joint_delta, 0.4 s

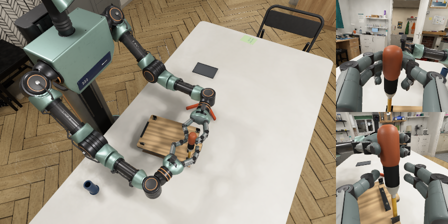R joints 42 6 52 91 -83 4, 667 -69 218, 19 98 -5, 98 -19 -1, 44, tips 0 -31 145, 12 30 147, -12 30 147. L joints 44 -6 51 88 -77 6, 668 -54 264, 15 -99 6, -99 -15 2, 26, tips 0 23 144, 12 -21 146, -12 -21 146. Torso joints 671. Base. Camera 831 -444 1088, -32 46 -83, 86 51 -5

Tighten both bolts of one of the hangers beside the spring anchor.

R495500524494501514512t500494500i500506500m500506500 L499499514497500513485t500469485i500527488m500526489 B500500500
